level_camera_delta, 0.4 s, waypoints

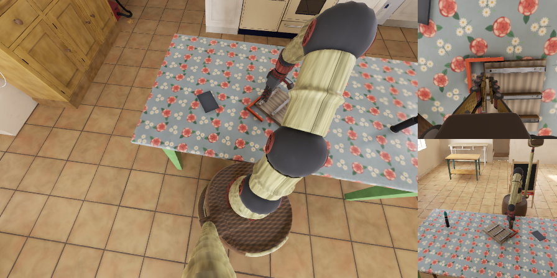R 328 759 600, -5 100 2, 75 2 67, 6. Base. Camera 1623, 0 91 40, 100 0 0

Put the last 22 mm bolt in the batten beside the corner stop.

R505523509513500512494 B500500500
